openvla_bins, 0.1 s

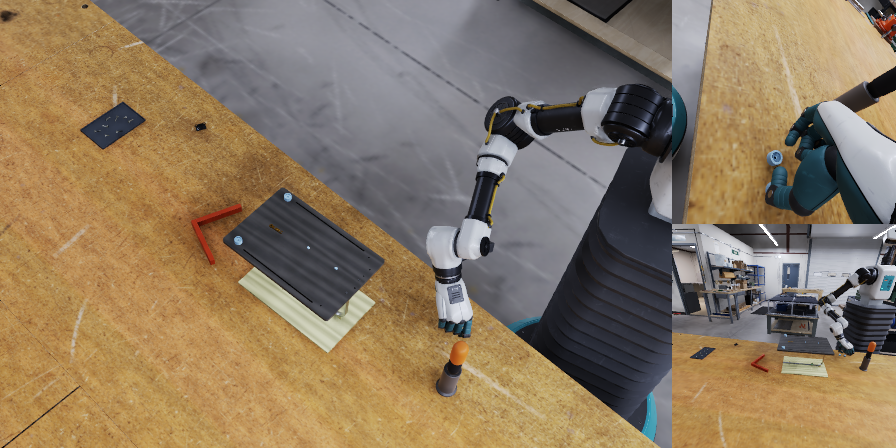R 277 234 1922, -5 58 81, 29 78 -55, 16, tips 17 25 106, 17 68 108, 6 44 74, -10 40 66, -21 39 59. Base. Camera 1703, 5 -58 -81

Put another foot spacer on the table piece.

128 129 130 128 128 128 43 128 128 128 128 128 128 128 128 128 128 128 128 128 128 128 128 128 128
